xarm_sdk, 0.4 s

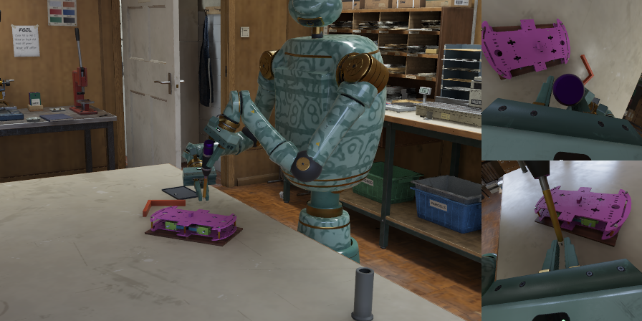R 396 -139 68, 23 83 -50, 96 -27 0, 12. L 418 -68 209, 42 -26 -87, 20 -91 37, 31. Base. Camera 1194 1558 626, -47 -85 -23, -88 48 1
right.set_servo_cartesian([395.9, -139.3, 67.9, 179.9, -59.9, 74.7])
right.set_gripper_position(89)
left.set_servo_cartesian([417.5, -67.6, 208.7, 156.9, -19.2, 20.2])
left.set_gripper_position(241)
base.move(0.0, 0.0, 0.0)

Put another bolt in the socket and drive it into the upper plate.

right.set_servo_cartesian([401.9, -136.0, 78.7, 180.1, -59.7, 74.6])
left.set_servo_cartesian([429.1, -53.7, 224.6, 158.3, -20.9, 16.5])
left.set_gripper_position(0)
base.move(0.0, 0.1, 0.0)
